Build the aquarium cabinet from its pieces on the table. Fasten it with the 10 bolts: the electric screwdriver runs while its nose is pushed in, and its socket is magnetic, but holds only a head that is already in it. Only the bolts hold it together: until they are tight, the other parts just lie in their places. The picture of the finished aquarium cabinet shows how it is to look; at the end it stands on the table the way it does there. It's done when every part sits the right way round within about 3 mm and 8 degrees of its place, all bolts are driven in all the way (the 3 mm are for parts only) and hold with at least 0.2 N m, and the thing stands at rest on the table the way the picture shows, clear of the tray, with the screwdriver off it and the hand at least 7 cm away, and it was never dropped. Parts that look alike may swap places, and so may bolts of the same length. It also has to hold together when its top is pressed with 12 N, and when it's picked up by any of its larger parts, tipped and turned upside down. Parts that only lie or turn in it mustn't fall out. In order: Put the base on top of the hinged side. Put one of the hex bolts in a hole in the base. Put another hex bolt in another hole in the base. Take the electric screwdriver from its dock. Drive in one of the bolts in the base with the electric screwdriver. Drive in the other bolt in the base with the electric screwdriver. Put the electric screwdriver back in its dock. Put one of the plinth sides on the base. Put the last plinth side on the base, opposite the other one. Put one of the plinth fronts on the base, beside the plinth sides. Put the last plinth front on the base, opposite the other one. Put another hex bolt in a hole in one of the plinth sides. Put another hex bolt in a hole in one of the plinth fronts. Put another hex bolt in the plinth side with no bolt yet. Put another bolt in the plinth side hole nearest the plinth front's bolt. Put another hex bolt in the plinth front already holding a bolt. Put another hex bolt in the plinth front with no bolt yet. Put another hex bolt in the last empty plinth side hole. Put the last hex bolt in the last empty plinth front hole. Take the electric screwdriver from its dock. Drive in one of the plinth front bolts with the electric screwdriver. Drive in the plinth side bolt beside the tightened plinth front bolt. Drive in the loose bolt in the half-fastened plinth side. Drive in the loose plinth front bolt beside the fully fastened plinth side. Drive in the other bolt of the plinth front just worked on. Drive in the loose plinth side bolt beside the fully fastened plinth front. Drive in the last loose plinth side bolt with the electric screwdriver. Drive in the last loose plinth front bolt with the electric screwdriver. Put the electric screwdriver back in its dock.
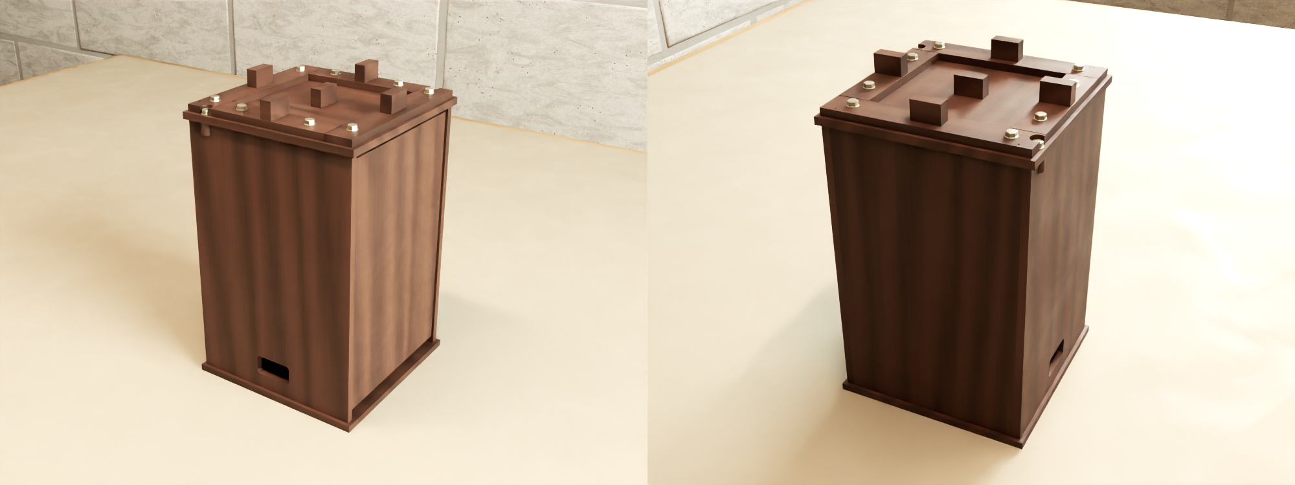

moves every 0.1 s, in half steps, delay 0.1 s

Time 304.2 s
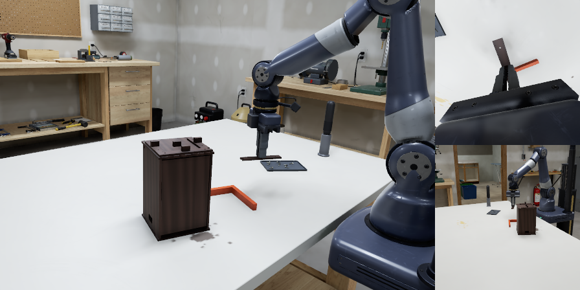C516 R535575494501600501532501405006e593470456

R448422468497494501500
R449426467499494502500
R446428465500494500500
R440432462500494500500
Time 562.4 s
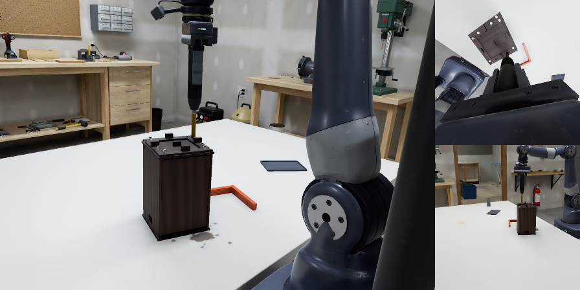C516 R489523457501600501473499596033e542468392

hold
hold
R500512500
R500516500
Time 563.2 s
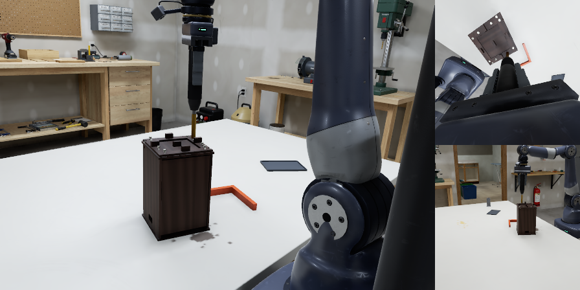C516 R489524457500600501473499596033e542468392

hold
R499530502
hold
hold
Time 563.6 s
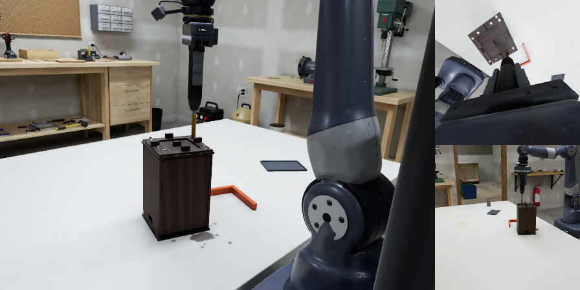C516 R489524457500600501473499596033e542468391

hold
hold
hold
R499530502
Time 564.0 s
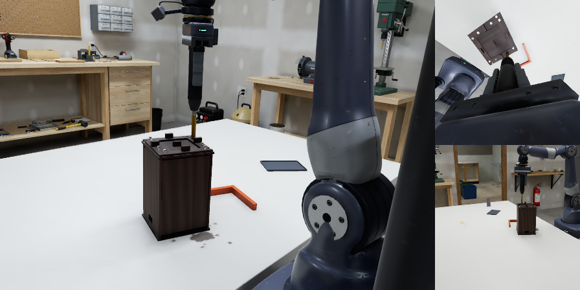C516 R489524457500600501473499596033e542468391

hold
hold
hold
hold
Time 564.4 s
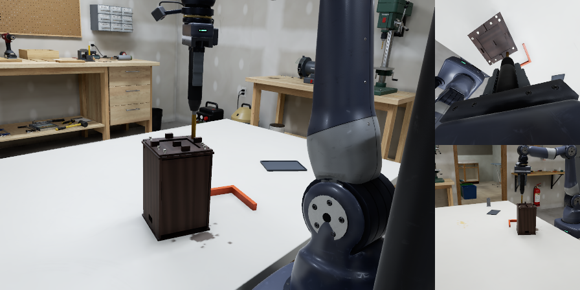C516 R489524457500600501473499596033e542468391

R499530502
hold
hold
hold
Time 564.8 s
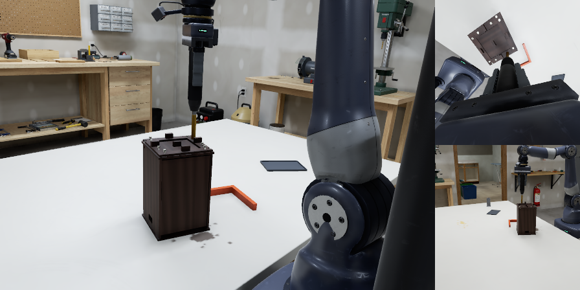C516 R489524457500600501473499596033e542468391

R499530502
hold
hold
hold
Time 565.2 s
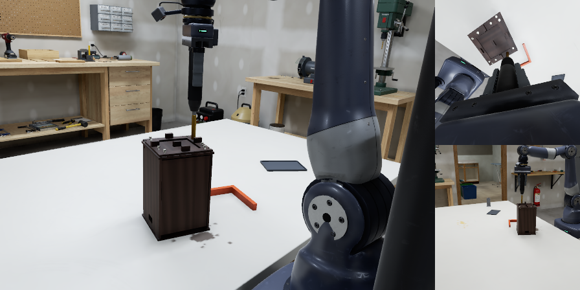C516 R489524457500600501473499596033e542468391

R499530502
hold
hold
hold
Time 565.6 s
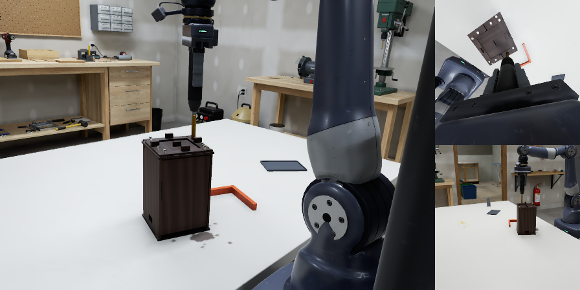C516 R489524457500600501473499596033e542468391

R500532500
hold
hold
hold
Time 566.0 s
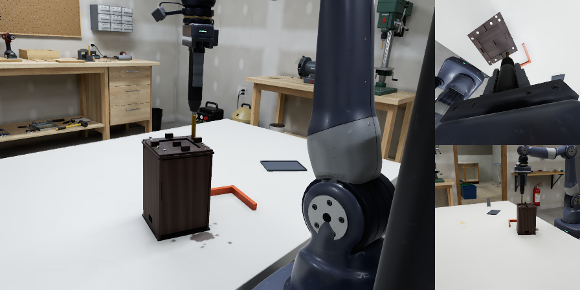C516 R489524457500600502473498596033e542468391

hold
hold
hold
R499528502
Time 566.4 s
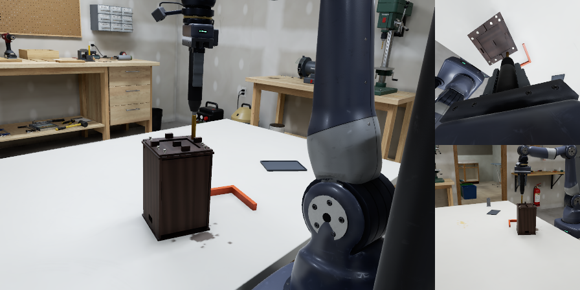C516 R489524457500600502473498596033e542468391

R499514502498496499500
R500496500498492499500
R500466500498492499500
R502442501
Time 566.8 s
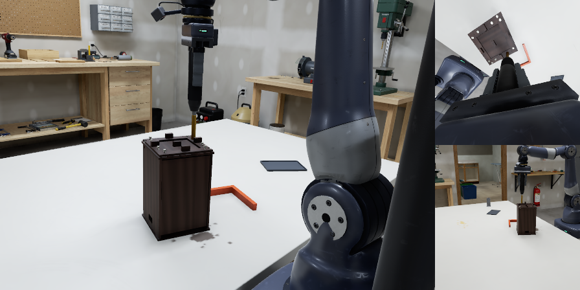C516 R489524457500600501470499596033e542468391

R502448501
R502470496
R509486480500502500500
R516486463499504502500
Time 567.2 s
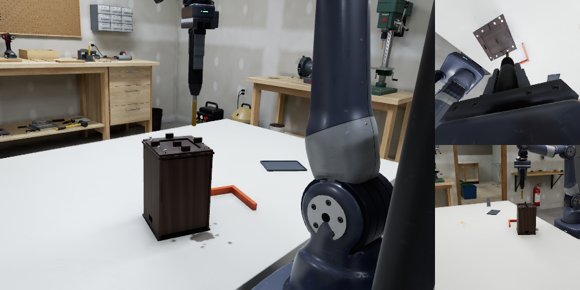C516 R489515457501600500469500595033e541468392

R518492455497506501500
R515502456498508499500
R511510470
R507512484
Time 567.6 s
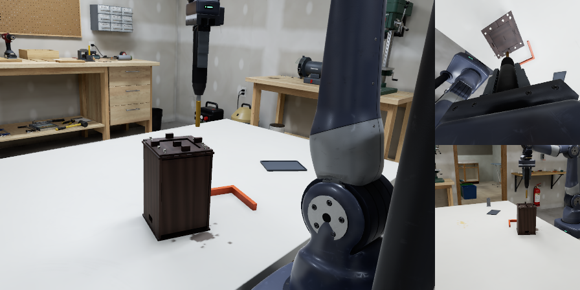C516 R492514449500600499473501596033e546466386

hold
R501502498
hold
hold
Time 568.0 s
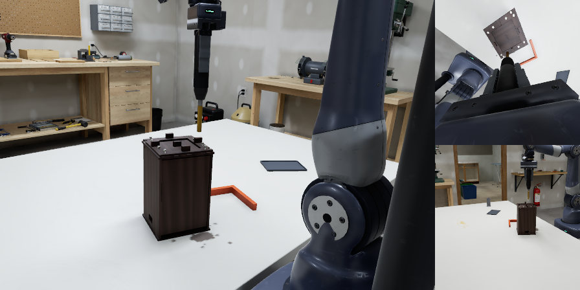C516 R493516447501600499473501596033e548466384

hold
hold
hold
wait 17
R503500499
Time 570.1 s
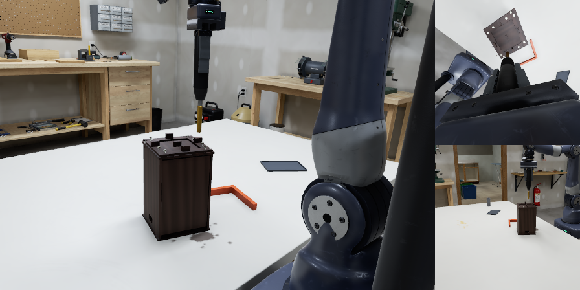C516 R493516447501600499473501596033e548466384

R507506499
R510512498
R512514499
R510514498
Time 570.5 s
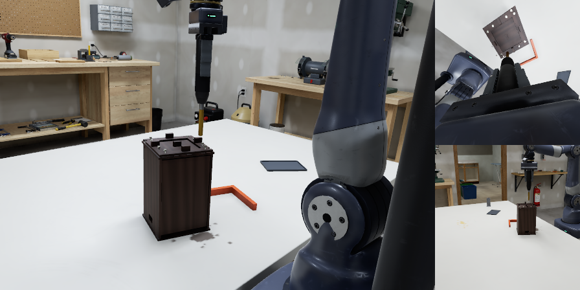C516 R494518446501600499473501596033e548466383

R507512499
R504510500
R503506499
R503504499
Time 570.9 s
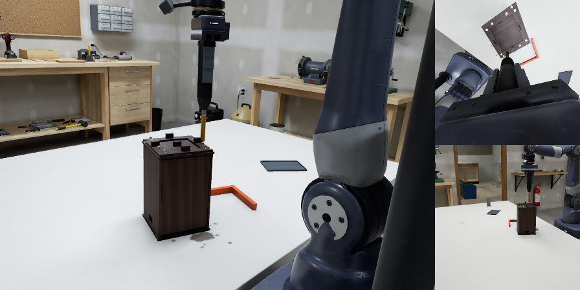C516 R495521446501600499473501596033e549466382

hold
R500500500
R500502500
R501504498
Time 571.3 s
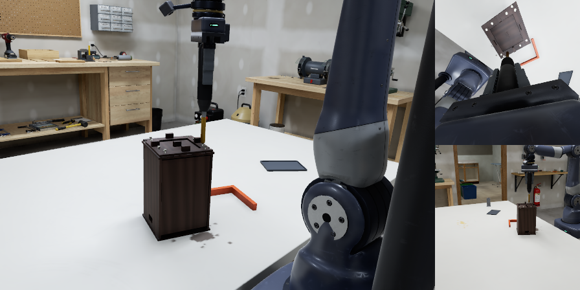C516 R495522446501600500473501596033e549466382

R501506498
R500508500
R502510501499500502500
R502510501
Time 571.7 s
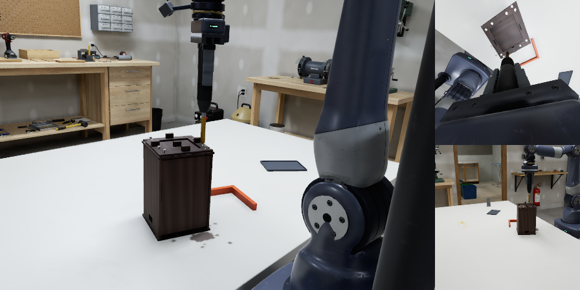C516 R495522446501600500473500596033e550466382

R501510498
R500510500
R500510500
hold
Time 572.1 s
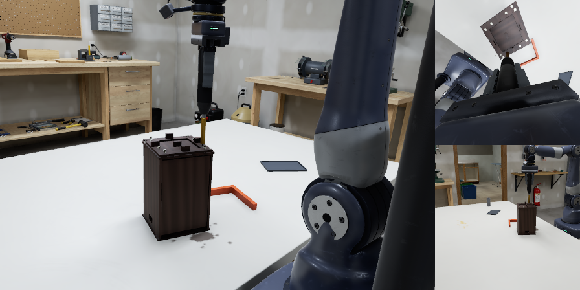C516 R495523446500600500473500596033e550466382

R501508498
R501508498
hold
R500508500
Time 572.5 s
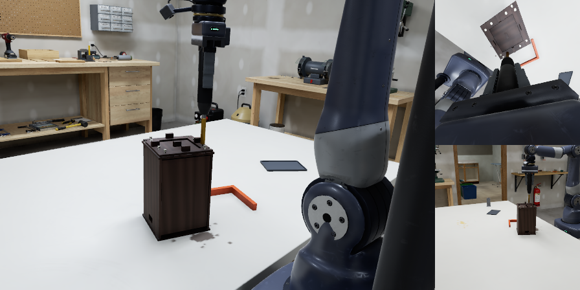C516 R495523446500600500473500596033e550466382

hold
R500508500
hold
hold
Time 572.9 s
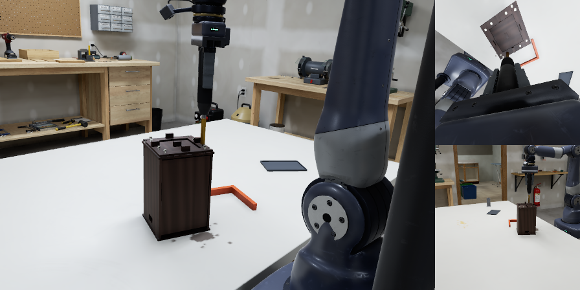C516 R495524446500600500473500596033e550466382

hold
hold
hold
R500510500
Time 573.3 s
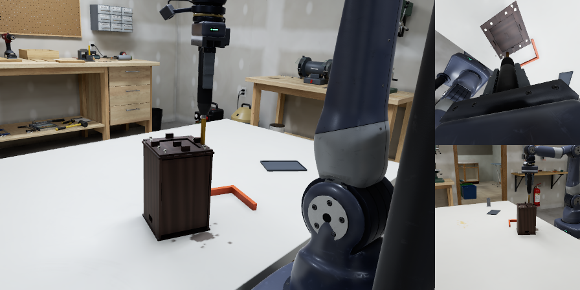C516 R495524446500600500473500596033e550466382

R500514500
R500520500
R500524500
R500526500
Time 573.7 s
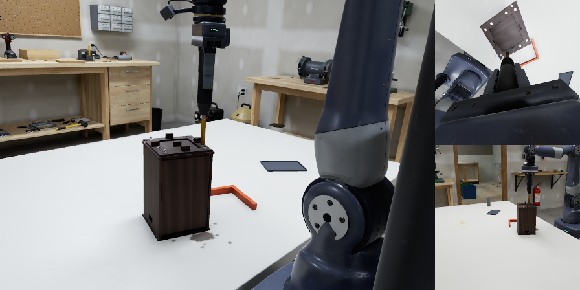C516 R495524446500600500473500596033e550466382

R498528499
hold
hold
hold
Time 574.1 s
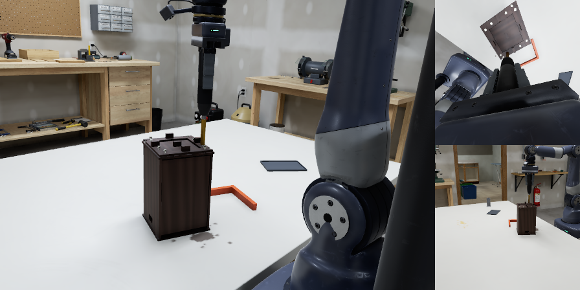C516 R495524446500600501473499596033e550466382

R500528500
hold
hold
hold
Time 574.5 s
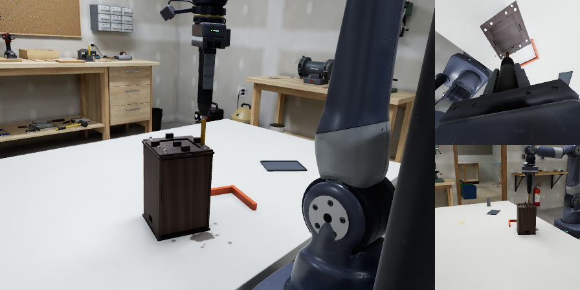C516 R495524446500600501473499596033e550466381

hold
R499528502
hold
hold
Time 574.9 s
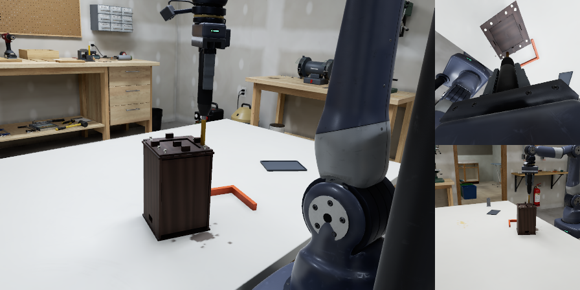C516 R495524446500600501473499596033e550466382

R498528499
R498530499
hold
R500528500
